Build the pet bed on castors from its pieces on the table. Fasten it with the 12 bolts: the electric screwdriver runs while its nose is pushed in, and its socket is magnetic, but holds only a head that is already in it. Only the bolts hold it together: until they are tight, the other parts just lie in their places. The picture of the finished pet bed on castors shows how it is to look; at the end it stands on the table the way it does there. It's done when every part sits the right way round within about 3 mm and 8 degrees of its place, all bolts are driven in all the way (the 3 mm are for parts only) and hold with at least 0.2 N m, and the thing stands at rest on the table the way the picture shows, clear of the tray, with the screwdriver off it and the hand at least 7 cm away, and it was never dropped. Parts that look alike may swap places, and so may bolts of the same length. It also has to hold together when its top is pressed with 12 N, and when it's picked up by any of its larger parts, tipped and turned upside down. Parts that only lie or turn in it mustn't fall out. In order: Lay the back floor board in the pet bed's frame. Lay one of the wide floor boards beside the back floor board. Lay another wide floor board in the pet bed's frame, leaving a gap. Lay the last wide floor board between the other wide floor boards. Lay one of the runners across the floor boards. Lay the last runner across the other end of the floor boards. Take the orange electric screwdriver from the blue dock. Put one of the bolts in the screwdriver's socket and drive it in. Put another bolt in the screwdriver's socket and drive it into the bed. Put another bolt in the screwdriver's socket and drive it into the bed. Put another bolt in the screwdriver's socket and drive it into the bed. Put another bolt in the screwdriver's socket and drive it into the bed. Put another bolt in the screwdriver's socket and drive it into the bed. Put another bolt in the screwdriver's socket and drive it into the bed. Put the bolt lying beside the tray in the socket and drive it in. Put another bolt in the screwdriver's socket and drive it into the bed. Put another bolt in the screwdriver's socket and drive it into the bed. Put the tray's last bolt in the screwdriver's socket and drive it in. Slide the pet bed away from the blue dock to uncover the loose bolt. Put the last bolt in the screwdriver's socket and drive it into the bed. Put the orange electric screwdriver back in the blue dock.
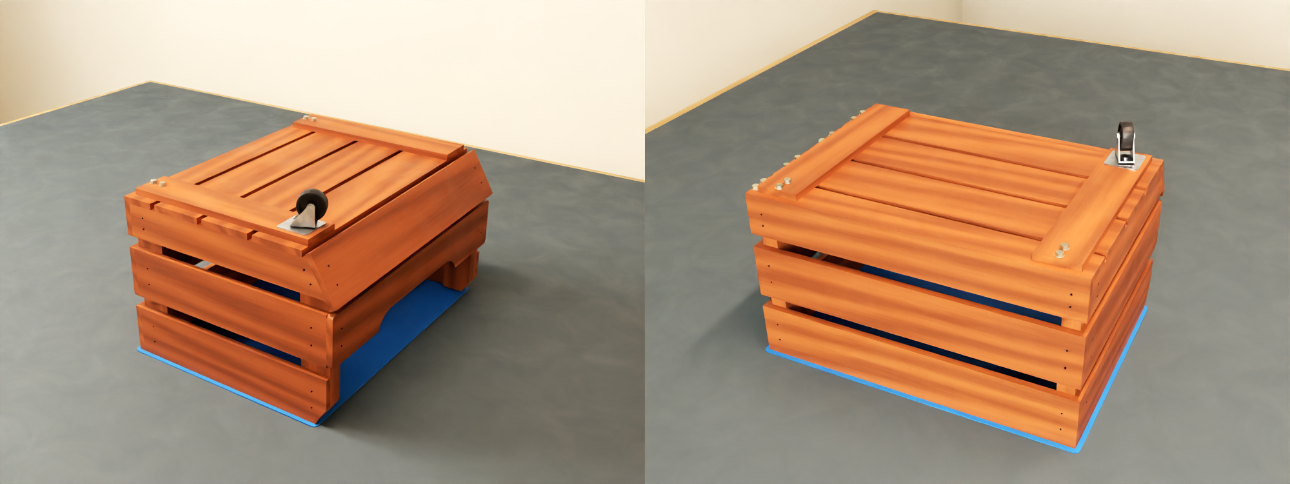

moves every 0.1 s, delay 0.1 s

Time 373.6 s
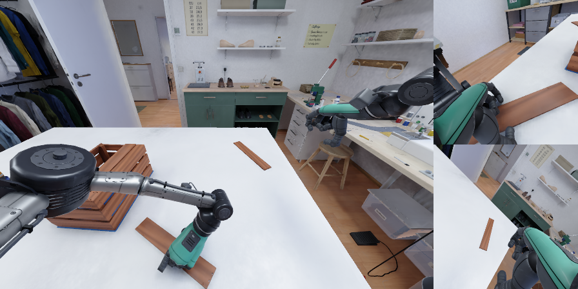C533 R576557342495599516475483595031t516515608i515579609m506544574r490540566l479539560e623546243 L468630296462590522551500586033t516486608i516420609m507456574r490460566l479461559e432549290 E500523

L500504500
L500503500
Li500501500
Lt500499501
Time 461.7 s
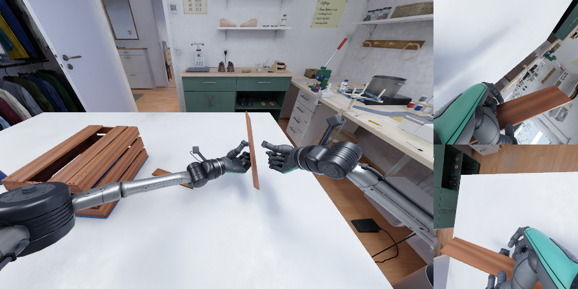C536 R539579343424517563549579538032t515514608i515579610m506544574r490540566l478539559e611578240 L532580350577442527453420462028t516483607i516424608m507455563r490457556l479458551e418565279 E500523

R505495501504489487500
R506494501505486483500 L500498500
R507494501506484480500 L498494502497500497500
R507493500507482479500 L496487505493500494500
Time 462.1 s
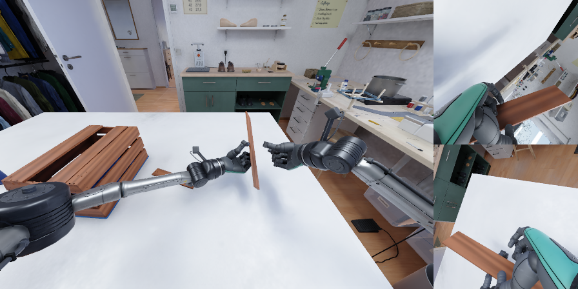C536 R541577343419529552556565551032t515514608i515579610m506544574r490540566l478539559e614572241 L532580350576442527452420463028t516483607i516424608m507455563r490457556l479458551e418565279 E500523

R507491501507482479500 L493476508488500489500
R508488501507482479500 L491466512484500485500
R509482500506482479500 L489460514481500482500
R511476499506482478500 L489458515480501481500
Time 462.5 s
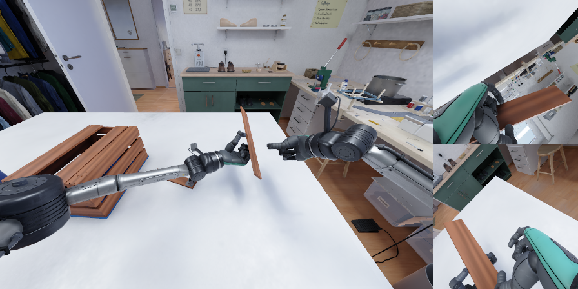C536 R545574343420550534556542571032t515514608i515579610m506544574r490540566l478539559e617566243 L528569355565436539439424478028t516483607i516424608m507455563r490457556l479458551e416558281 E500523

R511472499507482478500 L489458515480501481500
R511471499507482479500 L489458515479500481500
R511471499507482479500 L489457515479500481500
R512472498506482479500 L489456515480500481500
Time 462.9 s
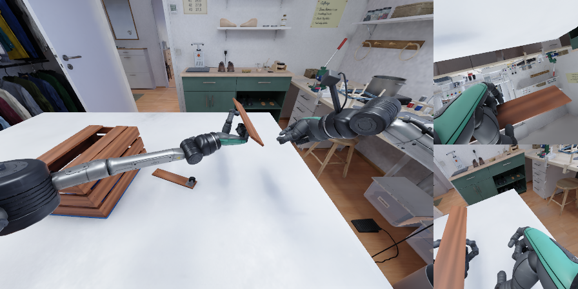C536 R550564342432570520545518588032t515514608i515579610m506544574r490540566l478539559e617559247 L523552362547435559420440499028t516483607i516424608m507455563r490457556l479458551e414552282 E500523

R514475498506482478500 L489456515480500481500
R516480498507482478500 L489456514480501481500
R520488498507482479500 L488456513480502482500
R524495497507482479500 L488455511481502481500
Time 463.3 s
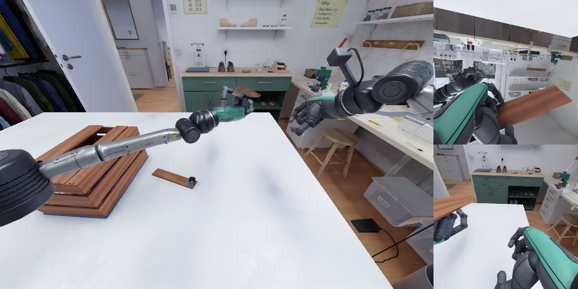C536 R557555341452587512522498597032t515514608i515579610m506544574r490540566l478539559e618554249 L518534369532445577407466514028t516483607i517424608m507455563r490457556l479458551e414547282 E500523

R525498496507482479500 L487454504483504480500
R525499495507482479500 L487455497484508479500
R525499495506483479500 L485455493486510478500
R523499495506484480500 L485455491487510478500
